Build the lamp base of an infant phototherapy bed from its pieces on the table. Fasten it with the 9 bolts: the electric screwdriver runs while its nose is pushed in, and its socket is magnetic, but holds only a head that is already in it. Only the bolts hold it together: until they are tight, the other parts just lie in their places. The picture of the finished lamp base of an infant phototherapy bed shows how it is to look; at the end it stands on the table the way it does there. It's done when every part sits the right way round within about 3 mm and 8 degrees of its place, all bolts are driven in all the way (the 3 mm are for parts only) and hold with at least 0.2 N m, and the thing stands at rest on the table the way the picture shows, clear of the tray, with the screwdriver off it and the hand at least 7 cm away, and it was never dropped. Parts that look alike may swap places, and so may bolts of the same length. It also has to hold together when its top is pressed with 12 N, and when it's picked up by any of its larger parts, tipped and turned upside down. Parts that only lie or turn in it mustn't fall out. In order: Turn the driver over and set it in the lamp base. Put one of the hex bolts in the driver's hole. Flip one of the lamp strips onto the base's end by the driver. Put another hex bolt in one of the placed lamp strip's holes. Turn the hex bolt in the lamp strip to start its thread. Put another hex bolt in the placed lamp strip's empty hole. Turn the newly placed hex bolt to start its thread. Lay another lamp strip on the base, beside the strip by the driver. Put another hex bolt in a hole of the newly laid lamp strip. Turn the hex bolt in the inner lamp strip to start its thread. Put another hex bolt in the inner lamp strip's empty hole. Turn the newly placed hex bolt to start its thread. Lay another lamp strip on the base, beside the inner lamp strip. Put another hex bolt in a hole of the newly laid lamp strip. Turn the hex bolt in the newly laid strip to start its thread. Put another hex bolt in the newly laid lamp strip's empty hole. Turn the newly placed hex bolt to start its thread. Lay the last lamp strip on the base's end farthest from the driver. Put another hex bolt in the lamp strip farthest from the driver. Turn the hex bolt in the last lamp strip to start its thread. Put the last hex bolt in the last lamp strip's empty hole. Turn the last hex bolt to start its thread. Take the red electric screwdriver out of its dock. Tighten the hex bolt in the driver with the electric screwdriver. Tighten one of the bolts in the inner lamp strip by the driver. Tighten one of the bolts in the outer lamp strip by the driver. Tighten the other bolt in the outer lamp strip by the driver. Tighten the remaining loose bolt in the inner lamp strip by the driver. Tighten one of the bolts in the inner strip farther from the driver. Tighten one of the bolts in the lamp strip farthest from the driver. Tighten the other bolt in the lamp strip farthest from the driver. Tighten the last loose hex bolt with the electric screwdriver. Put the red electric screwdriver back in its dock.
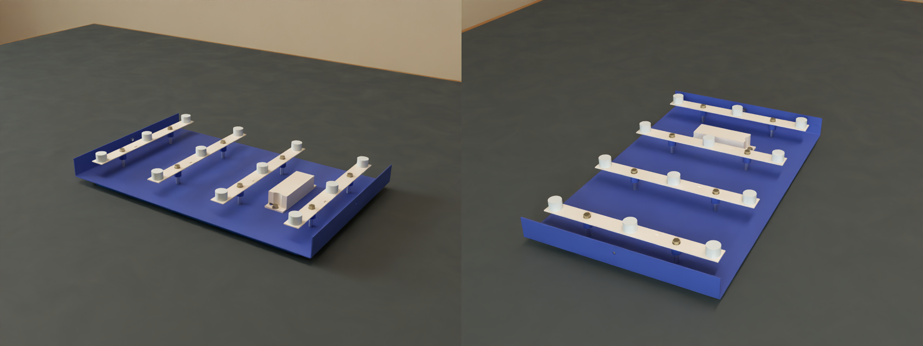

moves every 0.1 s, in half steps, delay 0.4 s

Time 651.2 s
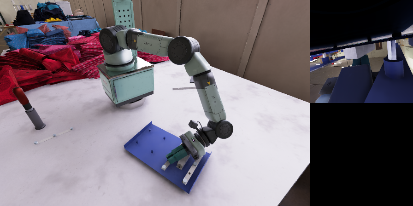C535 R510625337413535465538500407006e528542399

hold
R504506500
R502502498
hold
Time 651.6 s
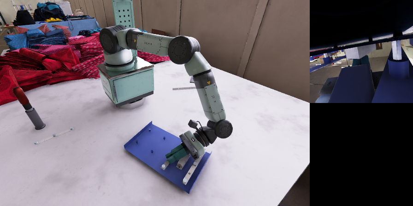C535 R509625338413534465538500407006e528542399

hold
R500504500
R500504500500500500505
hold
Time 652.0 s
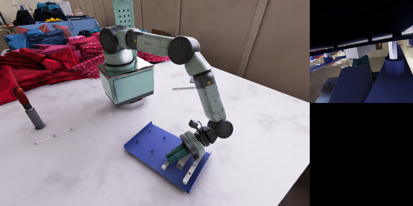C535 R510625338413535465538500407006e528542399

hold
R498502502
R498498502
R500492500
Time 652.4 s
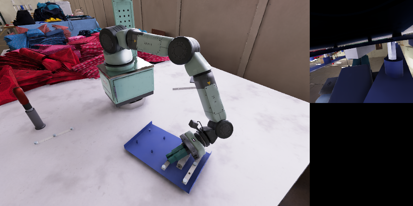C535 R510625338413534465538500407009e528542399

R500488500
R500488500
R500490500
hold
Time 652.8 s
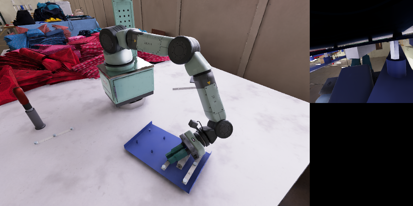C535 R510625338413535465538500407011e528542399

hold
hold
hold
Re505500508
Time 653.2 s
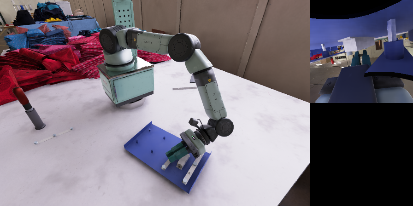C535 R510622338413535465538500407011e528540399

hold
hold
hold
hold
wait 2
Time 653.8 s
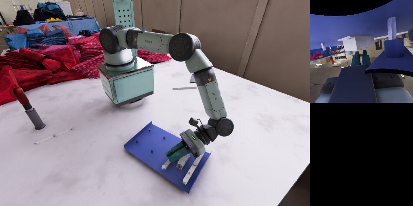C535 R510622338413535465538500407011e529540400

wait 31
R500498500500500498500
R500496500502500496500
R500496500507500486500
R500498500510500475503
R498498500514500461500
R500502500519500449500
R500502500524500443500
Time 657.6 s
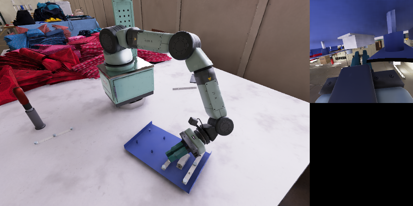C535 R510622338414537465538501407011e528538400

R502502500526500439500
R502502500526500439500
R504502500524502439500
R504502500524502439500
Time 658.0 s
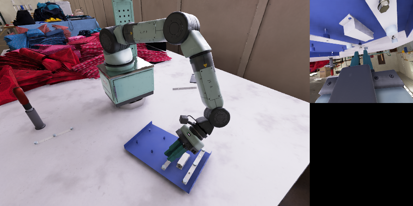C535 R510622338429564471538500408014e524523396

R506502502524500439500
R504502500521500447500
R504504500517500457500
R504506500512500471500
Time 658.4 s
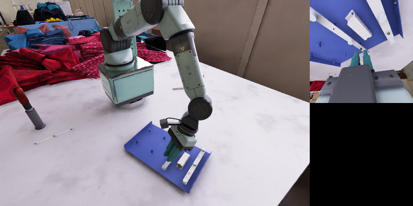C535 R510623338462591485538500407014e506504386

R502506502507500484500
R502504502504500494500
hold
R500502500
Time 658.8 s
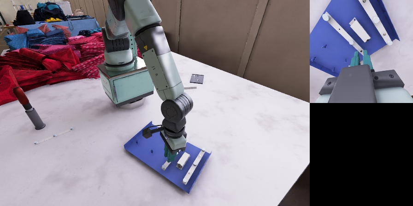C535 R511623338496600498538500407014e483498375

hold
hold
hold
hold
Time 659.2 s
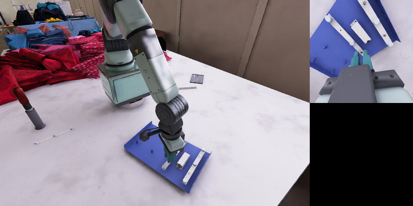C535 R511624338500600500538500408014e478499373

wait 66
R500500500500500498486
R500502500500500500500
R500504500
R502506500
R500506500
R500506502
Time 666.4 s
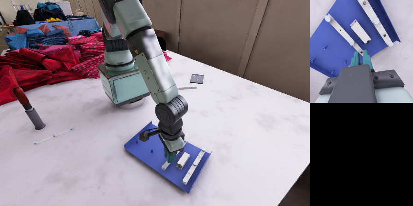C535 R511624338500600500538500407012e478499372

R500506502
R500506502
R500504500
R500504500
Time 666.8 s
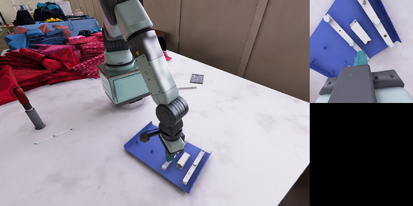C535 R511625338500600500538500407000e478500372

hold
R500502500
hold
hold
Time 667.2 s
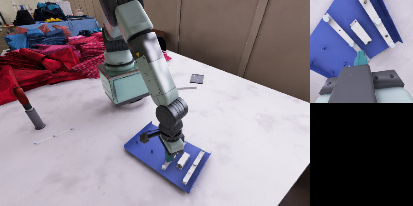C535 R511626338500600500538500407000e478501372

hold
hold
hold
hold
hold
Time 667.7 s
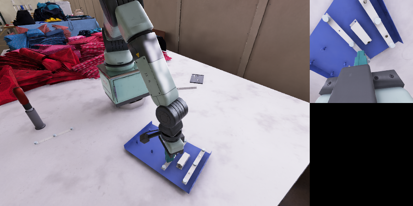C535 R511626338500600500538500407000e478501372

hold
hold
hold
hold
hold
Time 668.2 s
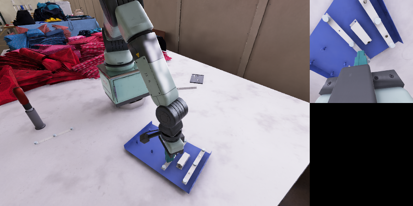C535 R511626338500600500538500407000e478501372

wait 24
R500502498
hold
R498504498500476498500
R498504500500440498500
R498504500500416500500
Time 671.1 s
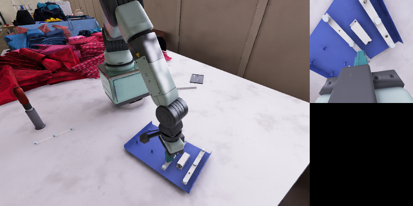C535 R511626338500600500538500407000e478501372

R500504500500408500500
R498502500500408500500
R498502500500408500500
R500504500500434500500
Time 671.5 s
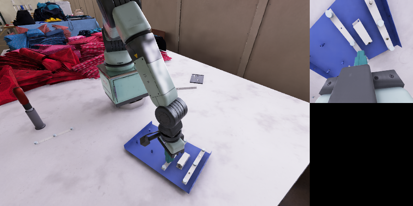C535 R511626338501600500554500416000e476502371

hold
R498504498500520500500
R498504498500564500500
R498502500500592500500
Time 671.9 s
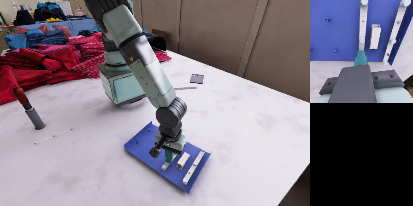C535 R511626338500600501596500471000e469504368

R498504500500600502500
R498504500500600502500
R500502500500598502500
R500502500500598500500
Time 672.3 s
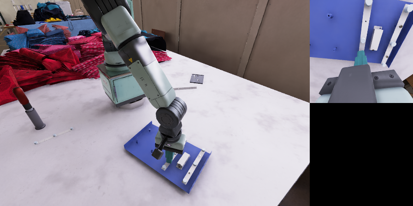C535 R511626338500600501587500451000e472503369

R500504500500598500500
R498504500500600500500
R498502500500600502500
R498502500500598502500
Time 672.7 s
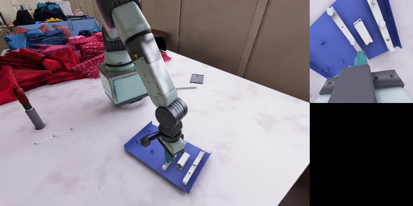C535 R511626338500600500543500410000e477501371

R500502500500598500500
R500504500500598500500
R500502500500598500500
R500502500500598502500
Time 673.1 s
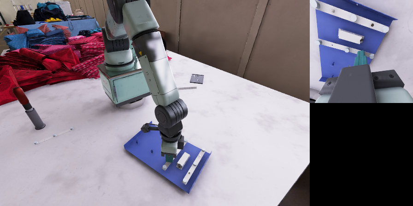C535 R511626338500600500475500403000e484500375

R500502500502598502500
R500504500502596500500
R500504500500598500500
R500504502500598500500
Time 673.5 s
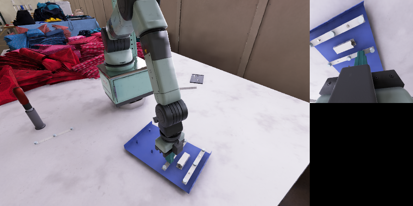C535 R511626338501600500418500442000e490500378

R500502502500598500500
R500504502500598500500
R500502502500596502500
R500502502502572502500
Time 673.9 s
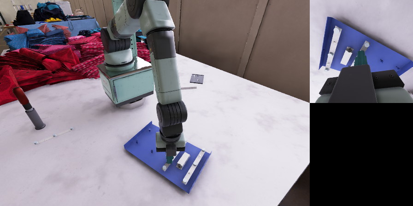C535 R511626338500600500400500508000e496500381

R500502500500534500500
hold
hold
hold
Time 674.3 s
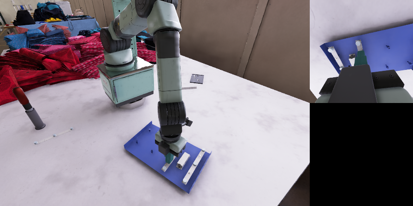C535 R511627338500600500428500570000e503502385

hold
hold
hold
hold
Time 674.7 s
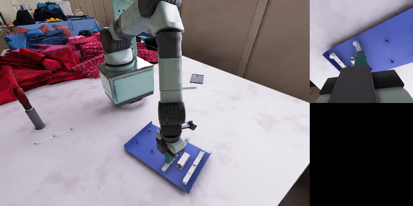C535 R511627338500600500440500580000e504502386

hold
hold
hold
hold
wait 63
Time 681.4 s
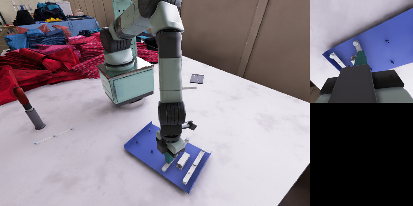C535 R511627338500600500439500580000e504502386

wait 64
R500502500
R500502502
R498502502
R498500504
hold
R498502502
R498502502
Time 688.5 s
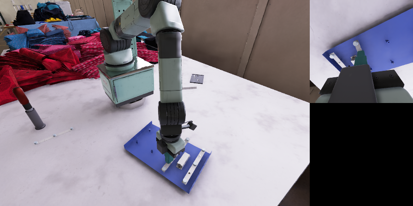C535 R511627338500600500439500580000e504502386

hold
R500502504
hold
R500502504
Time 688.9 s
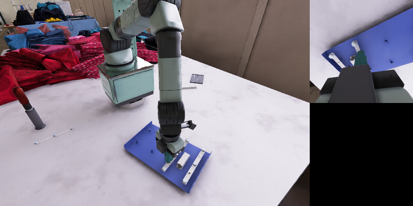C535 R511627339500600500439500579000e504502386

hold
R500500502
R500500502
R502502502
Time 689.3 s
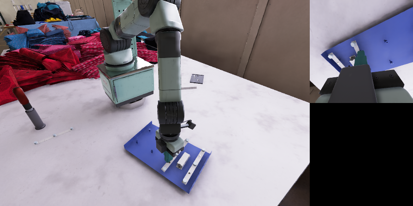C535 R511627339500600500439500580000e504502386

R502502502
R502502502
R500502502
hold
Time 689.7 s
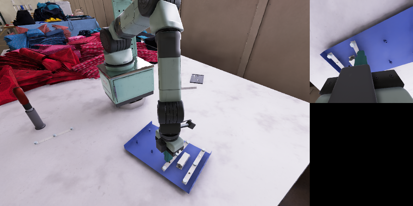C535 R510627340500600500439500579000e504501386

hold
hold
hold
hold
